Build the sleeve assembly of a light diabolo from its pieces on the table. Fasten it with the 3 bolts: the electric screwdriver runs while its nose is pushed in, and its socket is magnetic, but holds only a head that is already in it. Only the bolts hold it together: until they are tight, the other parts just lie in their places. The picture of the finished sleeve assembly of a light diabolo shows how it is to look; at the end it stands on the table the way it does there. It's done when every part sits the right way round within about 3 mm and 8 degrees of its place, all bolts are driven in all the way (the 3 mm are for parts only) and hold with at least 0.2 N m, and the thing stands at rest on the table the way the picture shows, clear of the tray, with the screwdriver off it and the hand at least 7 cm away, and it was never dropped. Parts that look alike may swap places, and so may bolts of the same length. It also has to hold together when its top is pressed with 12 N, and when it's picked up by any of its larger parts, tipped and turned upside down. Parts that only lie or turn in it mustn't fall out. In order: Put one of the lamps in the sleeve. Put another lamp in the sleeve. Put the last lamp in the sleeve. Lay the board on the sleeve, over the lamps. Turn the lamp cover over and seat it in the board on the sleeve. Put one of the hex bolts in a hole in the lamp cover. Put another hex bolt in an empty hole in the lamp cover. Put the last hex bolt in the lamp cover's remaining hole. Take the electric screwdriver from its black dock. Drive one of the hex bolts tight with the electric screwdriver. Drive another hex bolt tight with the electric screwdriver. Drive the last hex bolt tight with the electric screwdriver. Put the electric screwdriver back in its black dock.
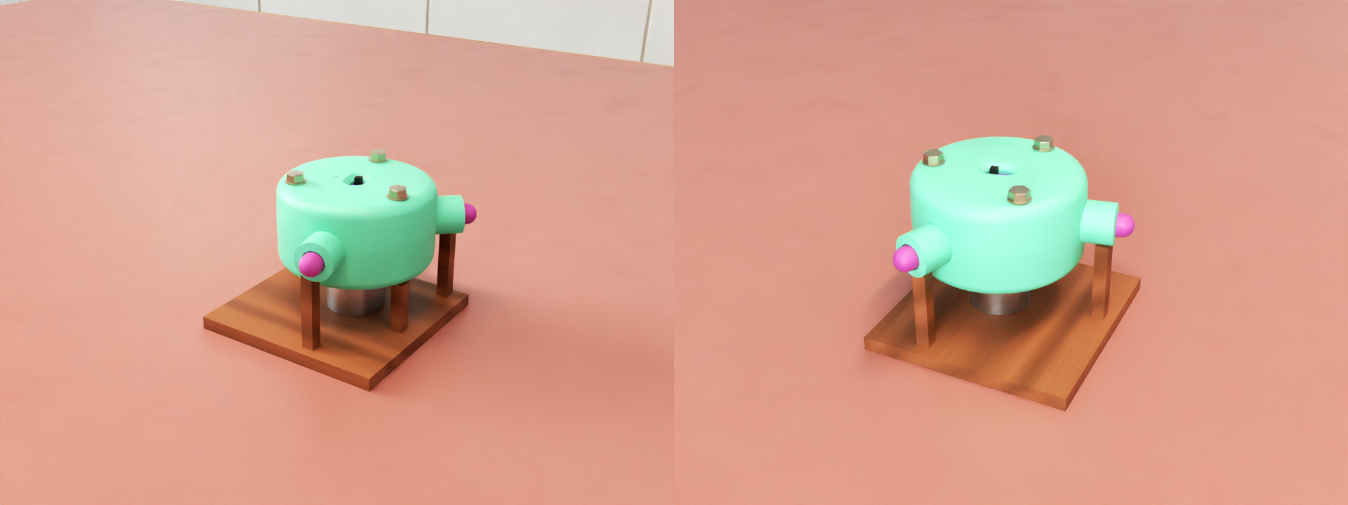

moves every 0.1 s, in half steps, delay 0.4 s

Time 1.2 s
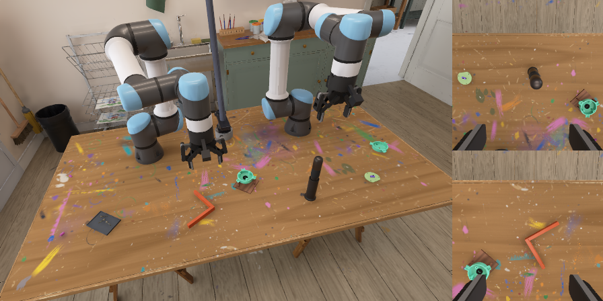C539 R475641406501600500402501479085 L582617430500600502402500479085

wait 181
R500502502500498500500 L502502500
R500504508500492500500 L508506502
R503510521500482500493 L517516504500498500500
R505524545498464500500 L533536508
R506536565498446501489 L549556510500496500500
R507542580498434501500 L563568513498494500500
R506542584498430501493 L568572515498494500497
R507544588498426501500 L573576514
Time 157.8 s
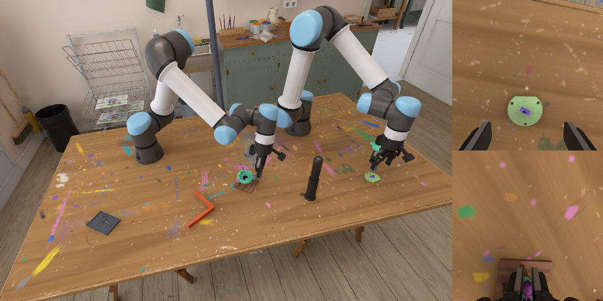C539 R525695447487596476467473409009 L651690446499600499407498462076

R493500504485500502500
hold
R500500502498500501500
hold
hold
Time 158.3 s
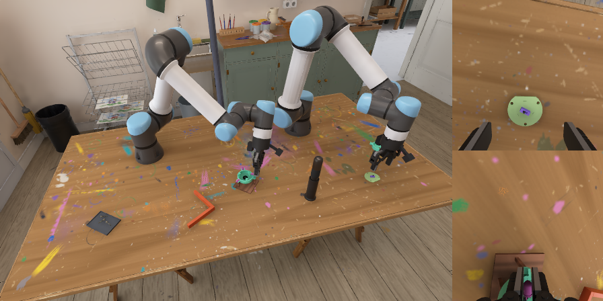C539 R522694449484590460467457416009 L651690446499600499407498462076

hold
hold
hold
hold
hold
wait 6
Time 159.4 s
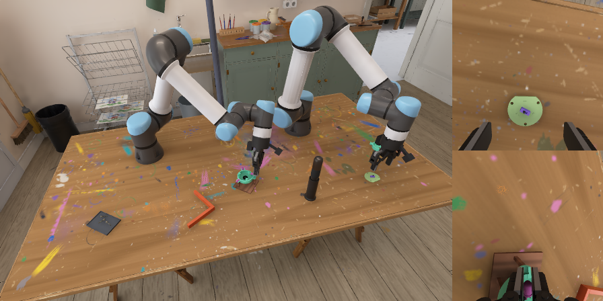C539 R522694450484589457468454417009 L651690446499600499407498462076

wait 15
R500500498
R503502497
R507504496500500502500
R512506493499500504500
R515508489499500504500
R513510491499498504500
R507510496
R502508500
R500508500498500500500
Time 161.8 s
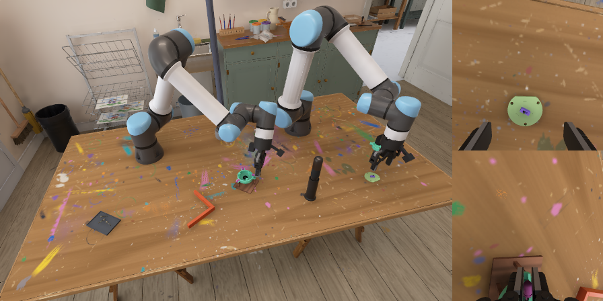C539 R524695448482588457469453417009 L651690446499600499407498462076

R498506500
R496504501
R496504501
hold
R498502500
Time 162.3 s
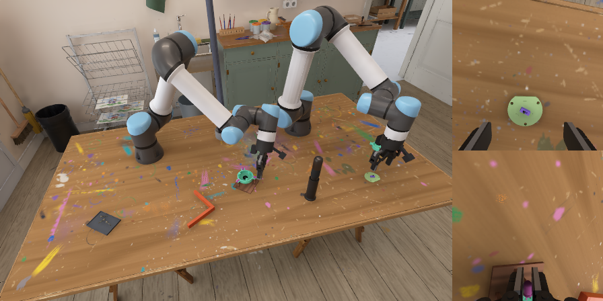C539 R525698447481588456470452418009 L651690446499600499407498462076

R498504500
hold
hold
hold
hold
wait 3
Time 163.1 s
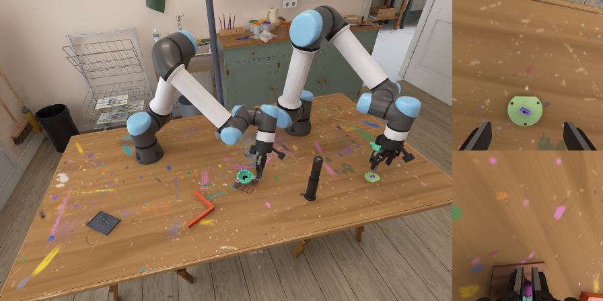C539 R524698448481588455470452418009 L651690446499600499407498462076

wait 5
R500502500502500500504
hold
hold
hold
R500500500498500500503
hold
R500500502500500500500
R501494502
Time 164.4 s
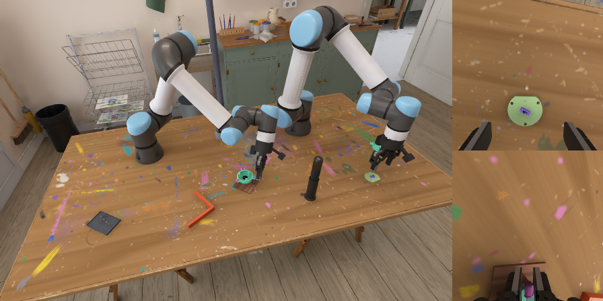C539 R524699448481588456470452417013 L651690446499600499407498462076

R504486507
R509474513
R515468516
R513474515
R507486512
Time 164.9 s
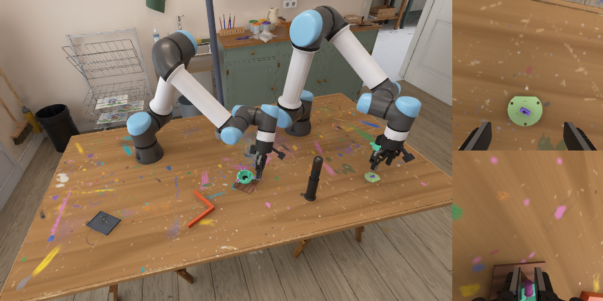C539 R525698448481588456470452418016 L651690446499600499407498462076

R503496505
hold
hold
hold
hold
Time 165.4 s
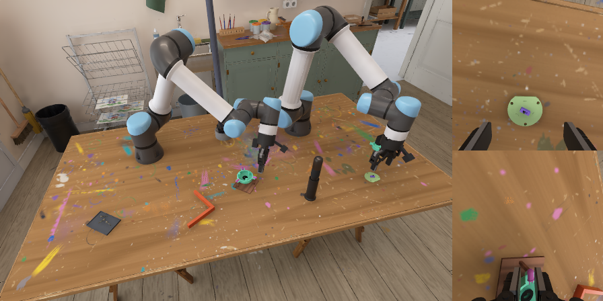C539 R527692452481588456470452418016 L651690446499600499407498462076

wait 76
L500508502
L499520504
L498538508
L499552512502498499500
L499558514
L497558514
L498544510
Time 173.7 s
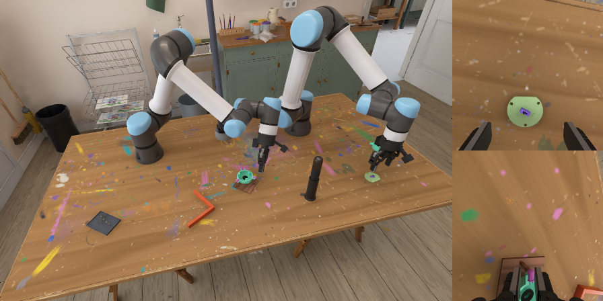C539 R527692451481588456470452418016 L651692446499600499407498462076

L499532506
L500518502
L500512500
L500506500
hold
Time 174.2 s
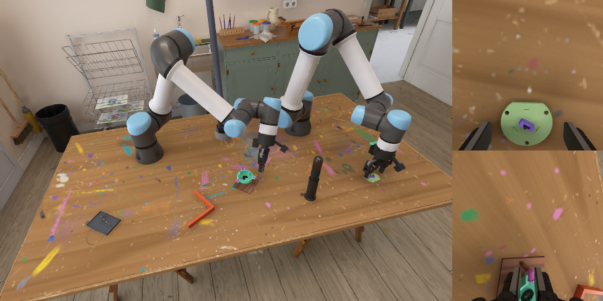C539 R527692451481588456470452418016 L650706449499600501408499461076

hold
hold
hold
L500500500500500500477
hold
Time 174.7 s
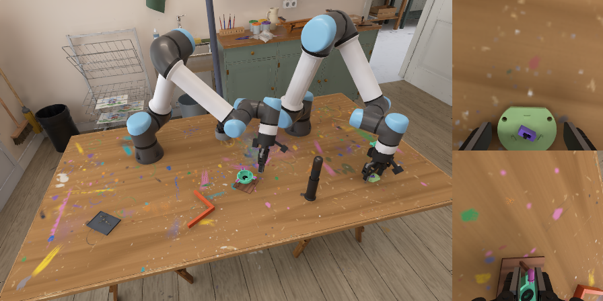C539 R527692451481588456470452418016 L650709450499600500408499461076

hold
hold
hold
hold
L500500500500500500490
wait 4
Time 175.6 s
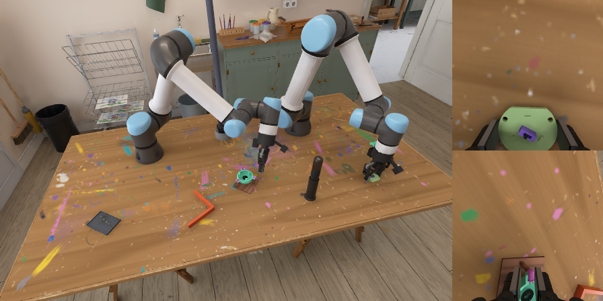C539 R527692451481588456470452418016 L650709450499600500408499461061

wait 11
R498498500 L500498500
R490496498502500500500 L502492500
R475490494504500499500 L496480499500502500500
R453478488507500498500 L485466501500508500500
R436468482509500496500 L469454501500522500500
R425464477512500495500 L446446501502538500500
R417466475512500495500 L427446503502552499500
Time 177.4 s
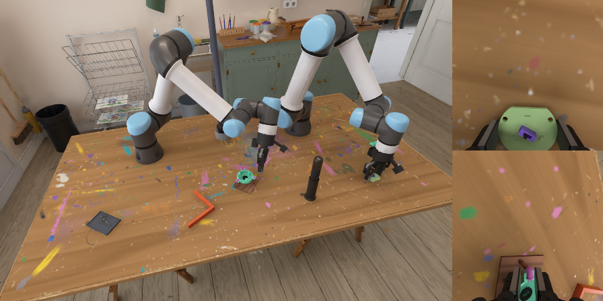C539 R526692451481588457470453417016 L650708450499600500408499461061

R413466476514502495500 L415450504500564498500
R413474476514502495500 L410456507502566500500
R411484476514500495500 L407456508501566502500
R407492475513500497500 L405458508501568502500
R406492473513500497500 L402466507500570502500
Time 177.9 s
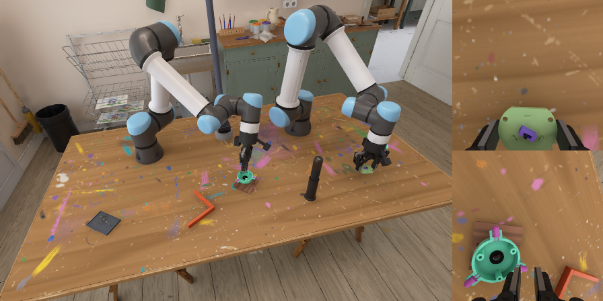C539 R506683446486593465468462413016 L637694450500600501400500494061

R408492471513500497500 L402480507502566500500
R402494470514500495500 L395488507500568500500
R402496472514502495500 L395494507500568502500
R403494474511502497500 L398498506500568502500
R405492475511500497500 L397502508502568500500
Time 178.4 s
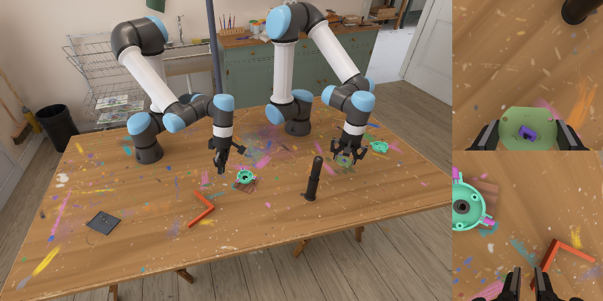C539 R482679438491597476467475409016 L611684452500600501416500555061

R405490475513500497500 L397504509502568500500
R408488473513500497500 L399502508500566502500
R406486473513500497500 L398502506500568502500
R409486475513500497500 L396500505500570502500
R419486478511500497500 L396502505501568502500
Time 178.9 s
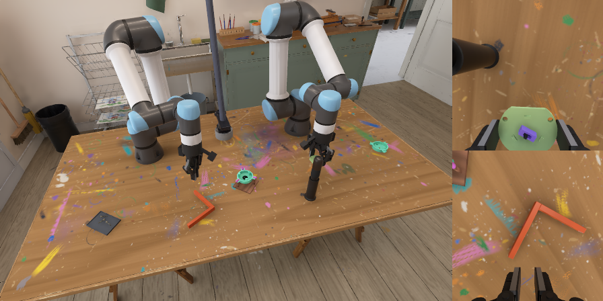C539 R456677431496599487465487407016 L583683454502600501466499594061

R436488482509500498500 L396502505501568502500
R459492490 L394504503501568502500
R481494495502502500500 L396502503500568502500
L394502503500568502500
L394504503499568504500
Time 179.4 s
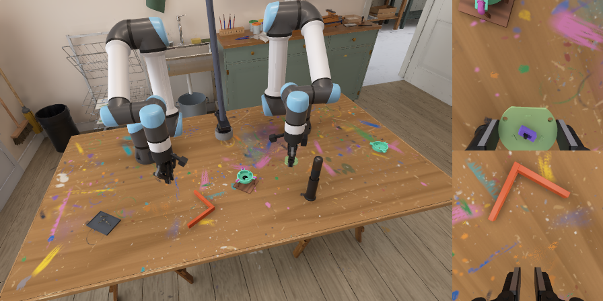C539 R432674424501600498465499406016 L556684456502600501529498596061

L400508504501566504500
L402510505500564502500
L410508505500558502500
L427506503500548502500
L452502501500530502500
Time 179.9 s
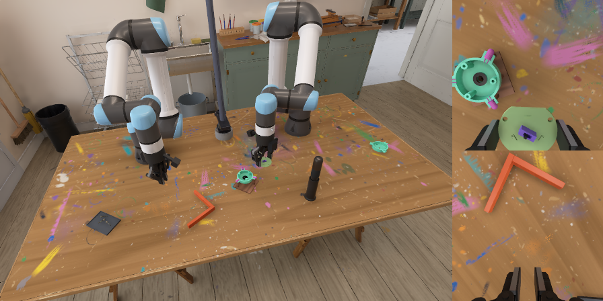C539 R429673423501600500465500406016 L528685457502600501581498558061

L475502500500514502500
hold
L498500500
hold
hold
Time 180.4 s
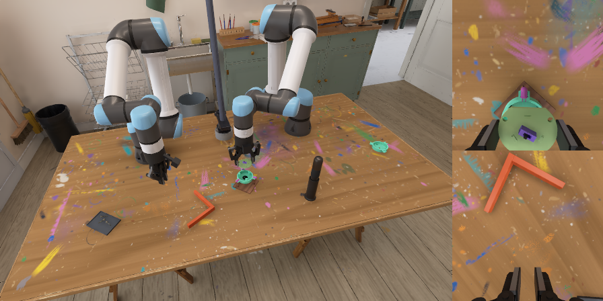C539 R429673423501600500465500406016 L509686457502600500598498519061

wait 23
L500500498
L501504494
L503512488500500502500
L503522478499502506500
L505530472499502506500
